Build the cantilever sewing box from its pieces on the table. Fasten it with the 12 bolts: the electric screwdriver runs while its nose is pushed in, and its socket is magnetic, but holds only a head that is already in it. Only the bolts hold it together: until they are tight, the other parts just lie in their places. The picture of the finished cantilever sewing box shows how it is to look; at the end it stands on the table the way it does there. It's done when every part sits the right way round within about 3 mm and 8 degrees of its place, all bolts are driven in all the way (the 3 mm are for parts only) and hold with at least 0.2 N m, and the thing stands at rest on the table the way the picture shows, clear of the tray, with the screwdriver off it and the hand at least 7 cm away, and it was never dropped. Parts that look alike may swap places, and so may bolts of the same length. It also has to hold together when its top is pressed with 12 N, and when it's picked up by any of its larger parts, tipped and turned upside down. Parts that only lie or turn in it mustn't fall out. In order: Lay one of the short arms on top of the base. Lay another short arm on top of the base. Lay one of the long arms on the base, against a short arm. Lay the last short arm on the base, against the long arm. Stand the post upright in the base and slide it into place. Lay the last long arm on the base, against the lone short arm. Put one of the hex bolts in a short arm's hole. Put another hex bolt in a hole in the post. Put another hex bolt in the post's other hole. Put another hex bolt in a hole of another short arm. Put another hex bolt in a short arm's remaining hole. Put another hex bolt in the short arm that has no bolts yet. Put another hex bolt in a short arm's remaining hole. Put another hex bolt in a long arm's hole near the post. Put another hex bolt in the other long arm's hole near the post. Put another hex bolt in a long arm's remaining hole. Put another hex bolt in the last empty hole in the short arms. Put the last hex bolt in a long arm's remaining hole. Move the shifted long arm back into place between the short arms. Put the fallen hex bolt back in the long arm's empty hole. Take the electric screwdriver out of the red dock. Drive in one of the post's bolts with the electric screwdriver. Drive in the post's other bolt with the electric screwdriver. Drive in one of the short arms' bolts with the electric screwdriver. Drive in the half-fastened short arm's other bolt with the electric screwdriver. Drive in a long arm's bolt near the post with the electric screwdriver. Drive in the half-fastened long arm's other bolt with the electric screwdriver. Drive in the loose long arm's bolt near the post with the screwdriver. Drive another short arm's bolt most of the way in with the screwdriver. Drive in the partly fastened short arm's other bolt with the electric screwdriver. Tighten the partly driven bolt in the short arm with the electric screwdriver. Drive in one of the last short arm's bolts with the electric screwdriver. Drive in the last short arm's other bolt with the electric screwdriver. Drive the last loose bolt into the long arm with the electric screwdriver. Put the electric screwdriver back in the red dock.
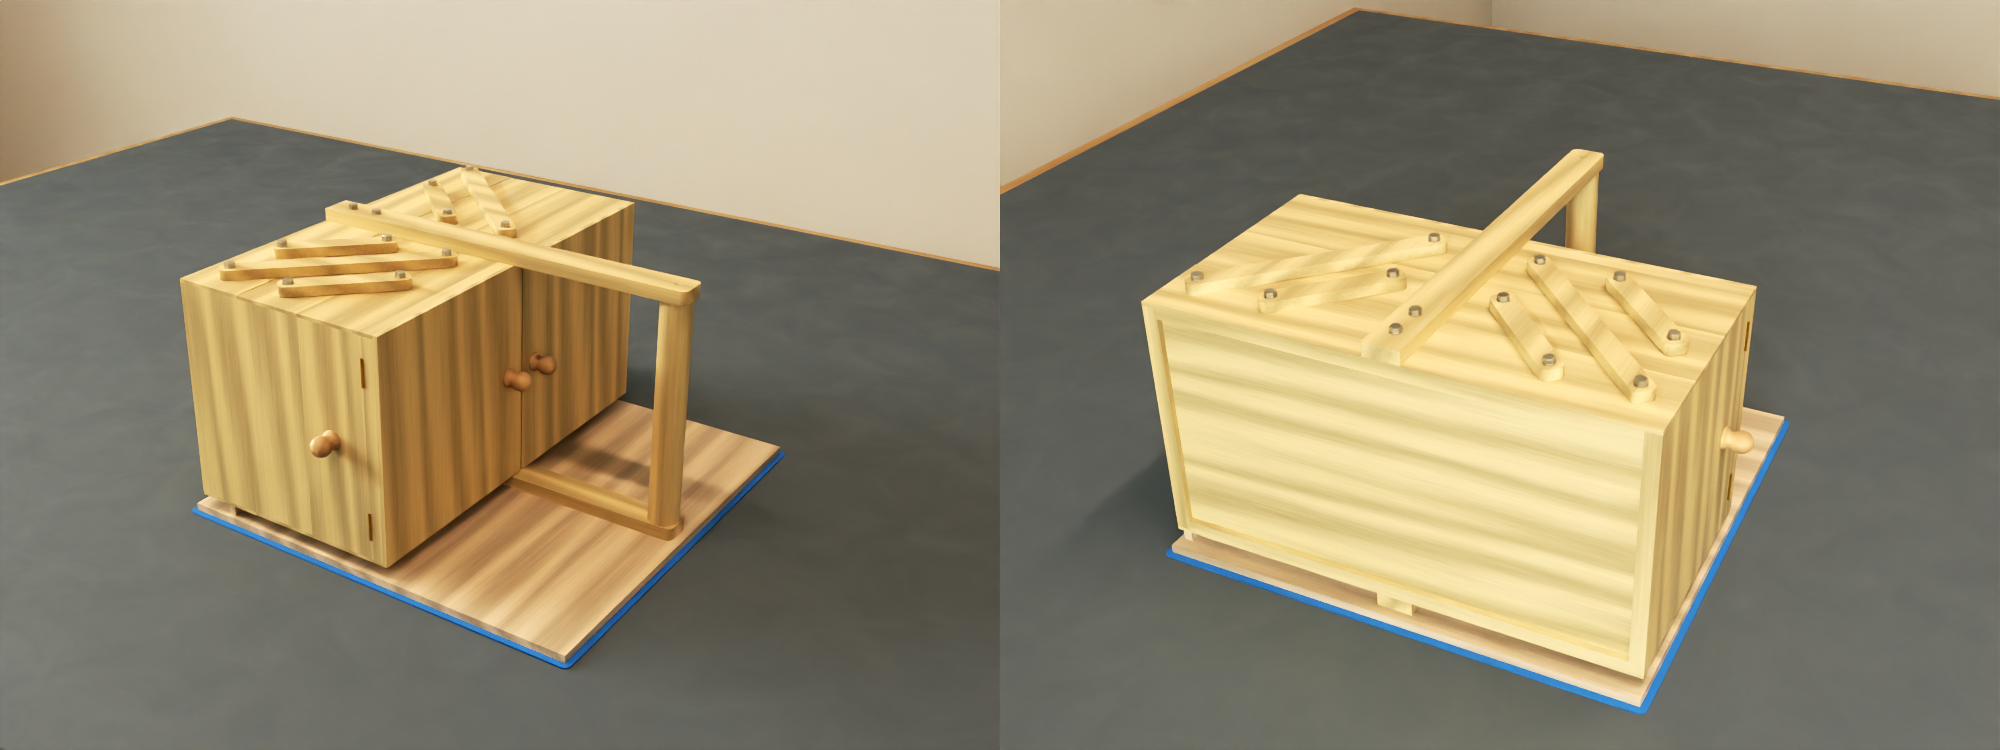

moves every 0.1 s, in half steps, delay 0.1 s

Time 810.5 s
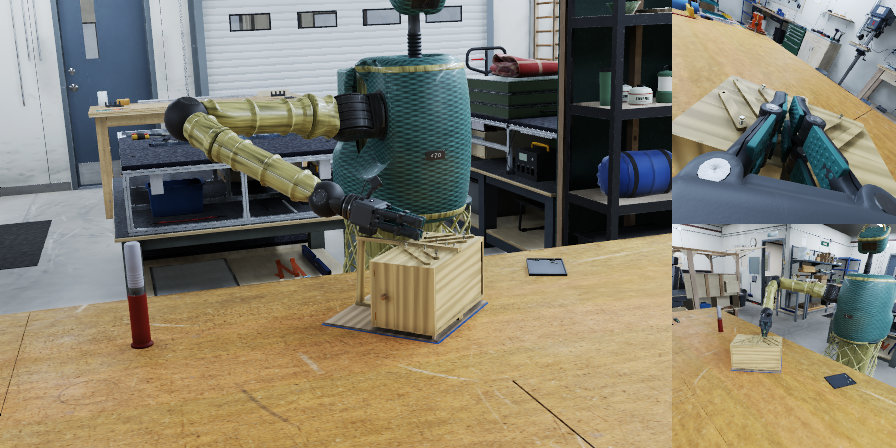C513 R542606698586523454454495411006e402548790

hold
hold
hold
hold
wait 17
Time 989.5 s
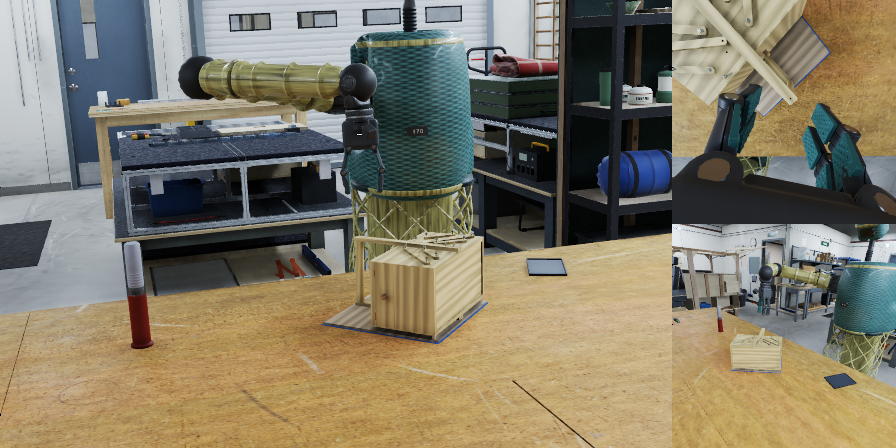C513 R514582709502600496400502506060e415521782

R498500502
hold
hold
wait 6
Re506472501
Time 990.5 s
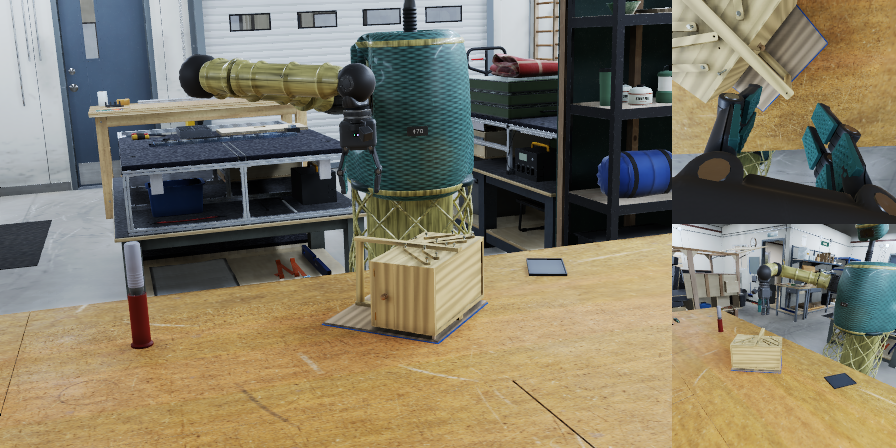C513 R512582709500600499400500508060e416520782

Re512444504
Re515430506
Re517430506
Re519430507
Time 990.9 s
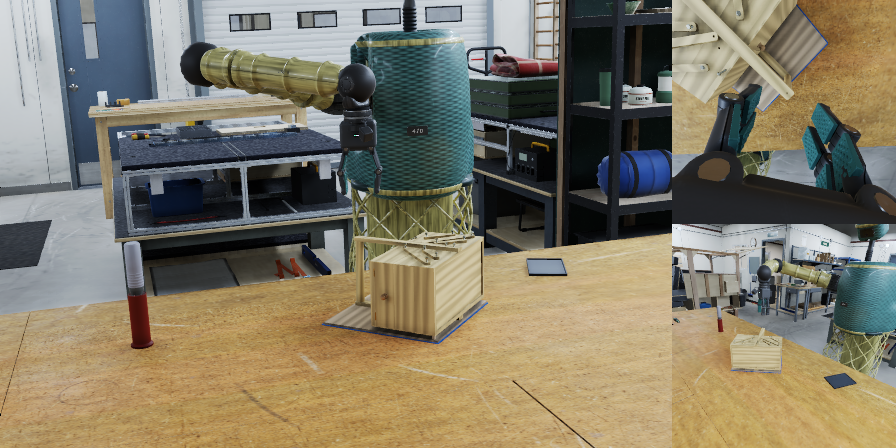C513 R513583709500600499400500508060e417511782

R500498500502500500500e523430507
Re527432508
Re529430508
R502498502e533428508
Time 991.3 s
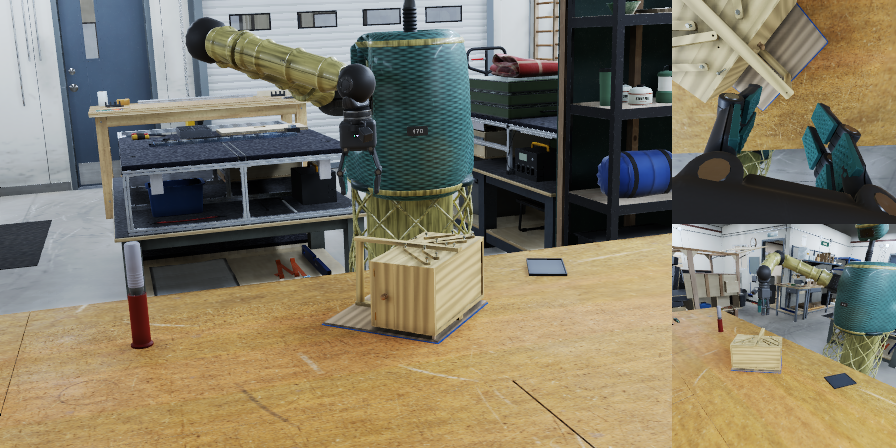C513 R512583709500600500400500509060e422496784

Re537430509
Re539432509
Re543432510
Re547434508
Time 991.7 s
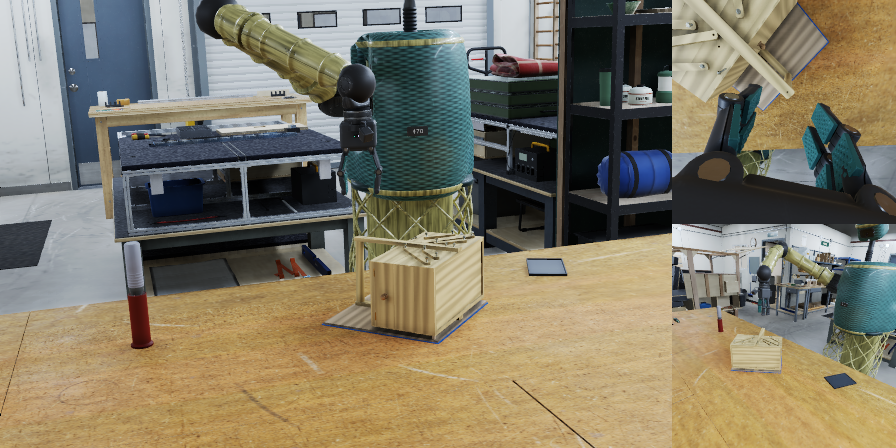C513 R512583710500600500400500508060e430481786

Re551436509
Re555436509
Re557440510
Re559442510
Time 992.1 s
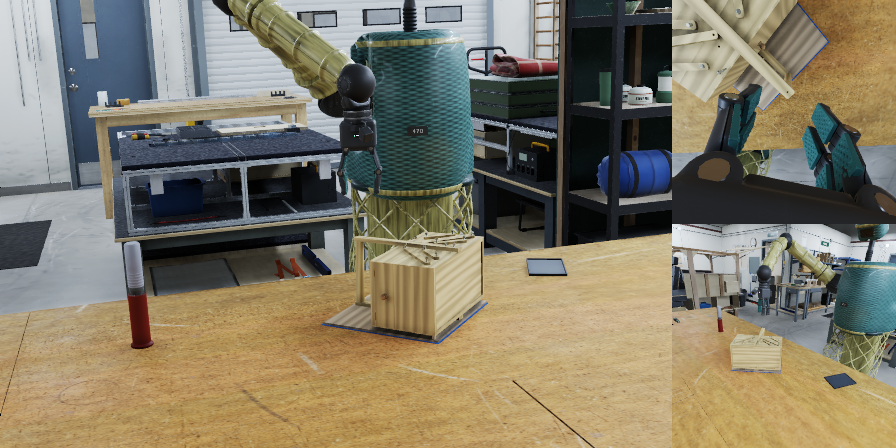C513 R512583710500600500400500508060e441468787

Re563446508
Re565450509
Re565454509
Re567456509
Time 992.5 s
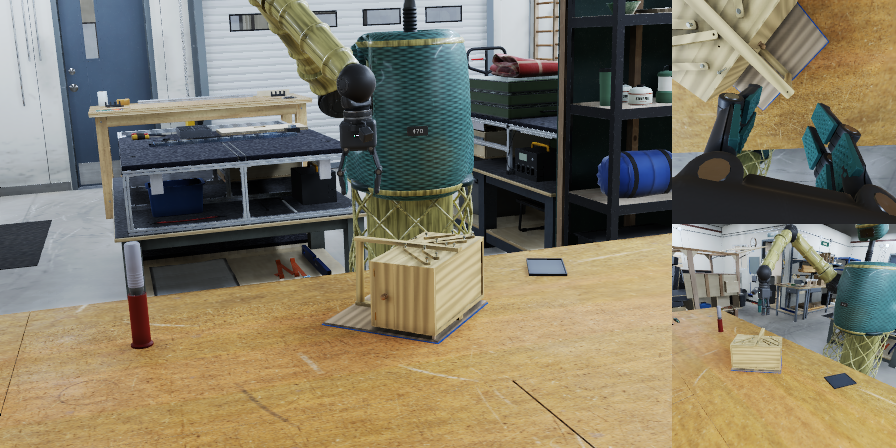C513 R512583710500600500400500508060e454456789

Re568460507
Re568464507
Re568468507
Re570470507
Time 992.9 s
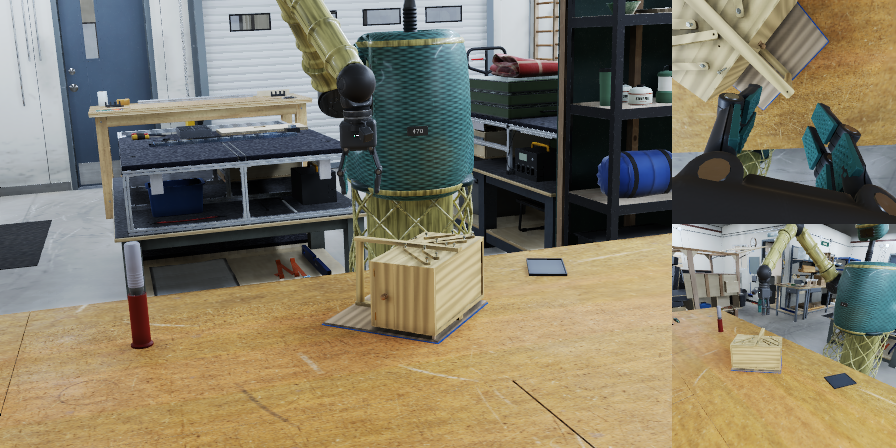C513 R512583710500600500400500508060e468448791

Re568474507
Re566478505
hold
hold
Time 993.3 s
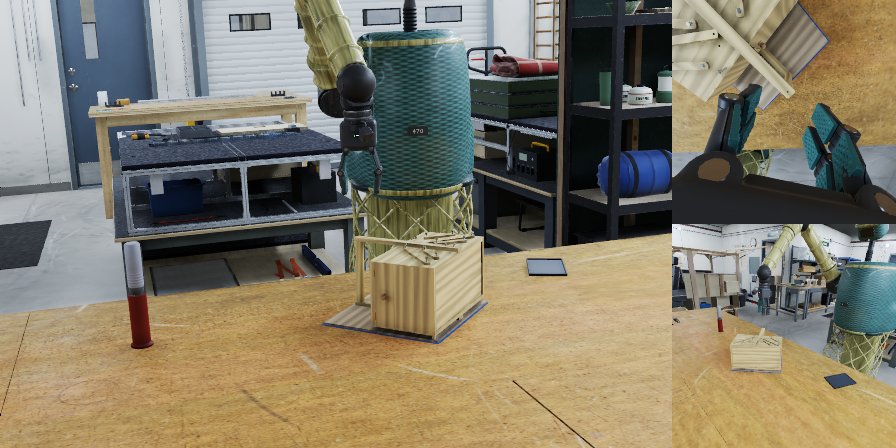C513 R512583710500600500400500508060e482442792

hold
hold
hold
hold
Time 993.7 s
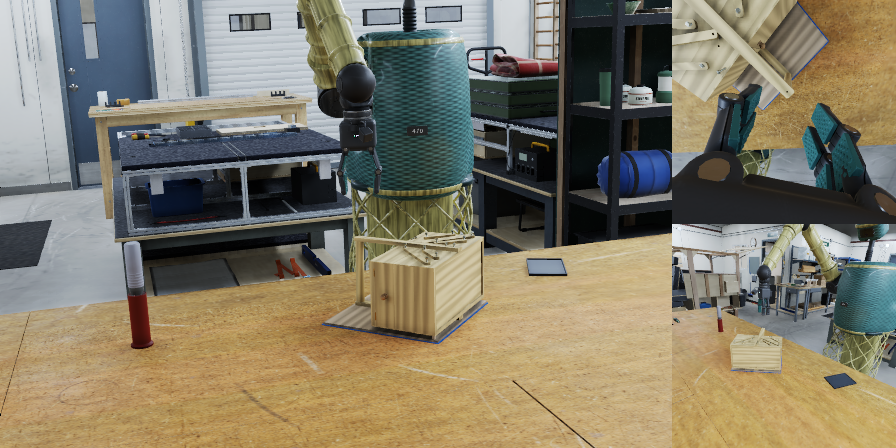C513 R512583710500600500400500508060e484442792

hold
hold
hold
hold
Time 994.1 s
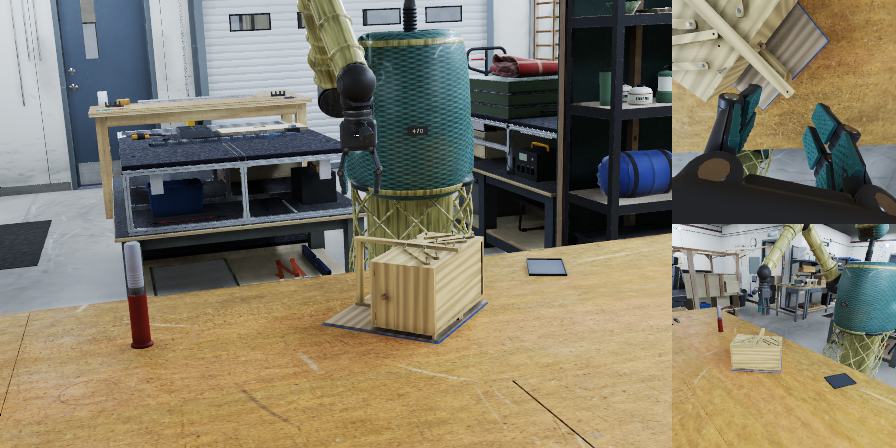C513 R513583710500600500400500508060e484442792

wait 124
R501500496
R503500490500502500500e515502496
R509502479500506500500
R515502464500510500500
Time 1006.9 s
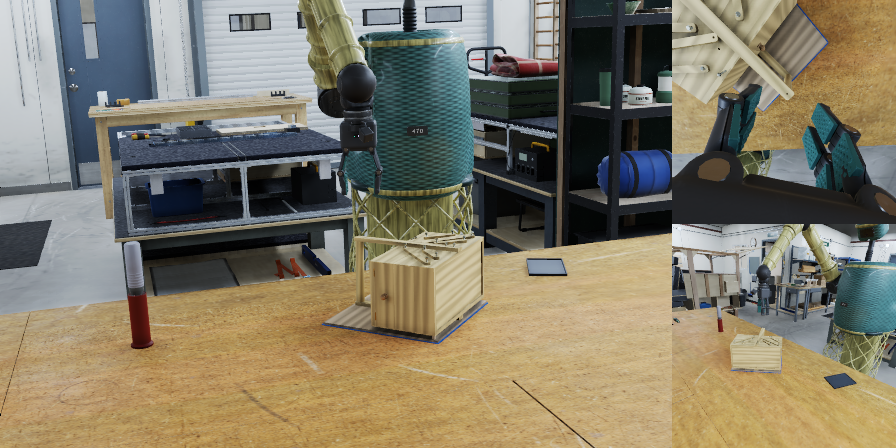C513 R513583708500600501400500510060e485442791

R519502444500516500500
R524504426500522500500
R529504417498526500509
R537504416498530502500
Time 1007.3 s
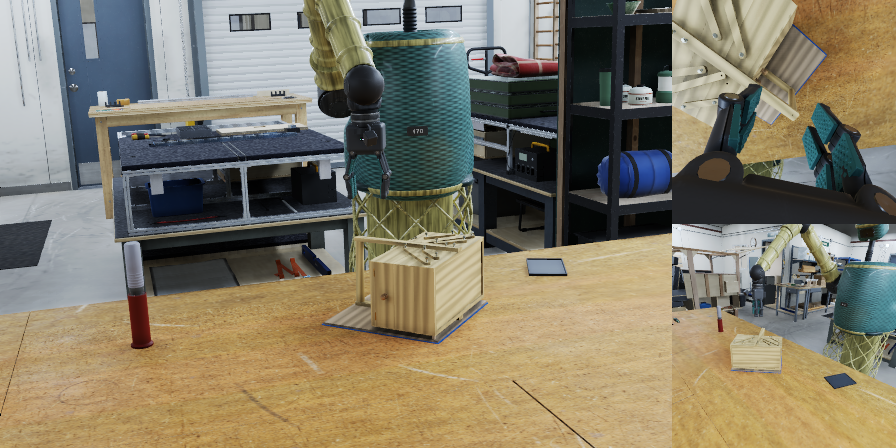C513 R517583695500600501403500523060e490447785

R543502421498532502516
R550502430498534500500
R552504444498536500524
R554506459500538500500e567528479
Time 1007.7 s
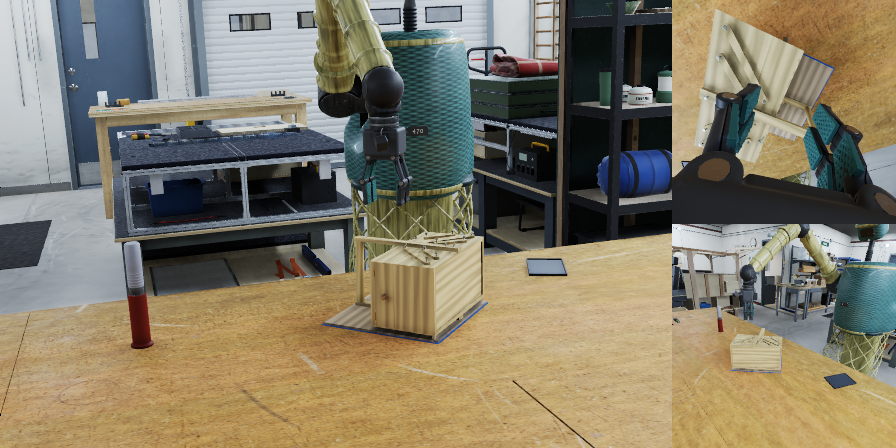C513 R526584679500600500411500546073e501456775

R560506476500538500507
R564504490498538500500
R564502506498538500507
R565502525498536500500
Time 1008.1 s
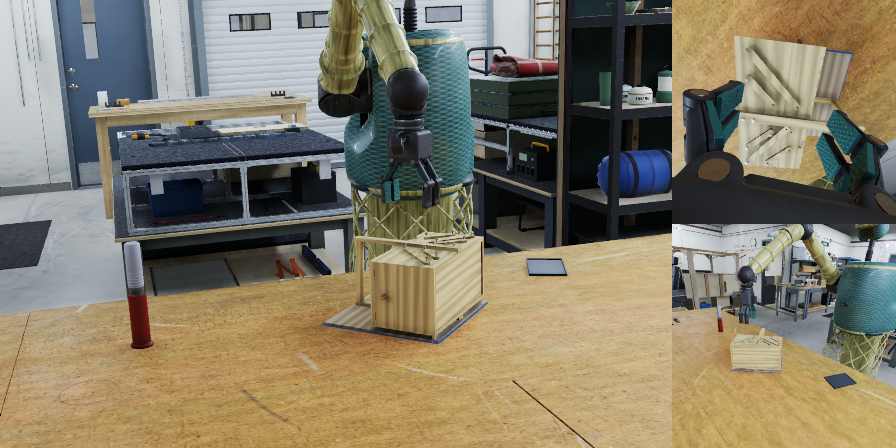C513 R539585674500600500428500569096e515461772

R565504541500534500500
R563504557500534500500
R558502564500532500500e565470543
R553502572500528500500
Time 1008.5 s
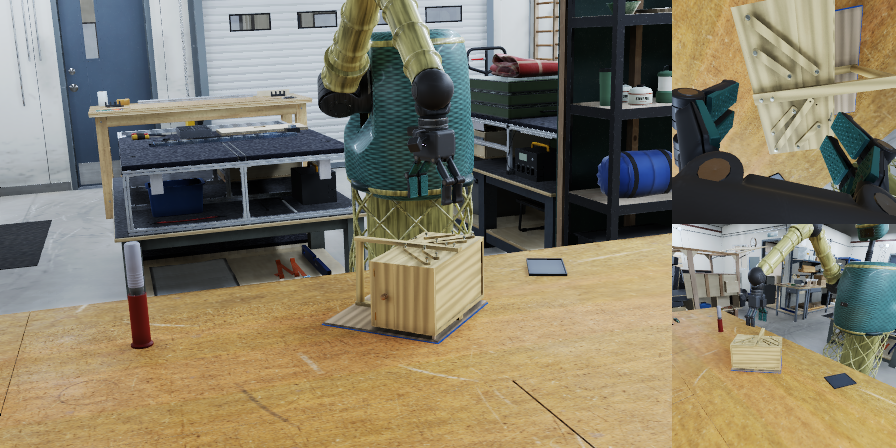C513 R553586684500600500448500586100e528458777

R545502569500524500500e528470536
R533502555500518500500e497476522
R521502537502512498500e487484510
R513500524502508498500e487490504
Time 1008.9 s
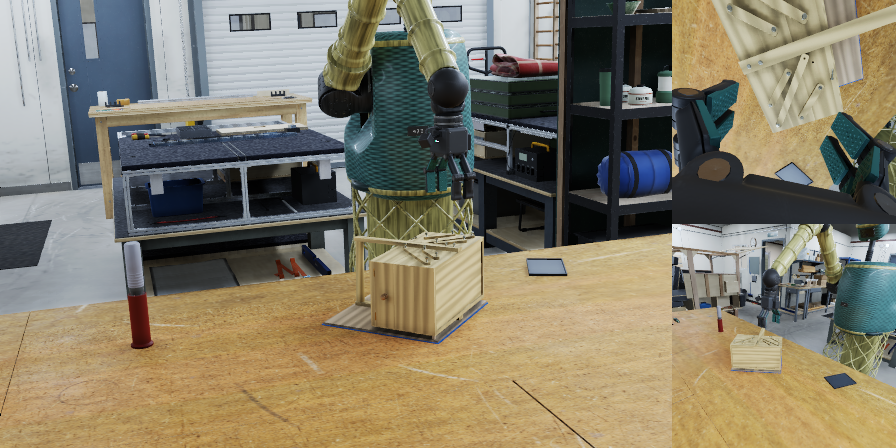C513 R562587697499600499463501593100e536452785

R510500515e490494503
hold
R502500502500500500500
hold
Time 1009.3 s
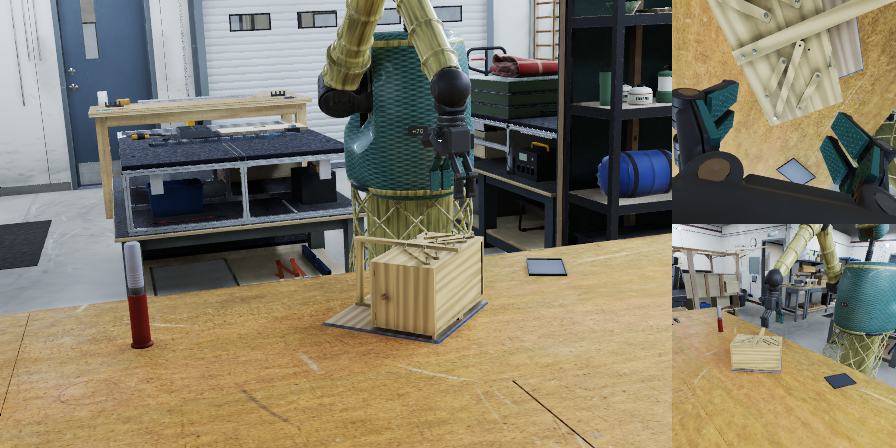C513 R563587700500600500465500594100e534450786

hold
R500498500
hold
hold
hold
R500500500
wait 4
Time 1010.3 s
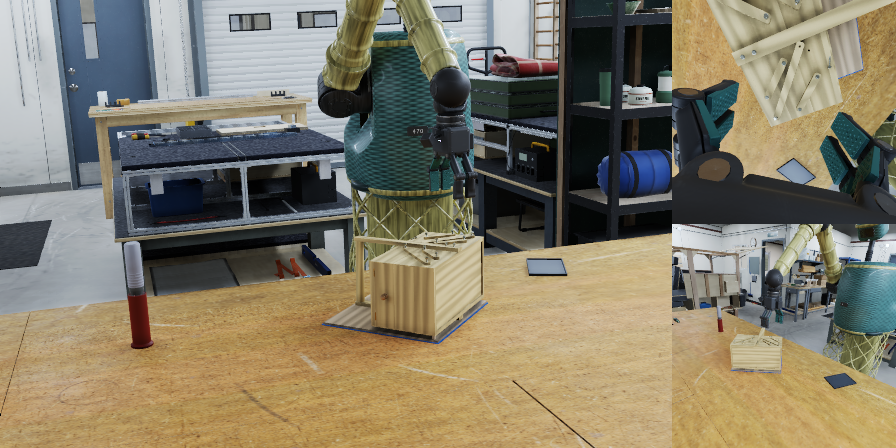C513 R563587699500600500465500594100e534450786

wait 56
R502502500500500500491
R508506503
R515514506500500500474
R525522509
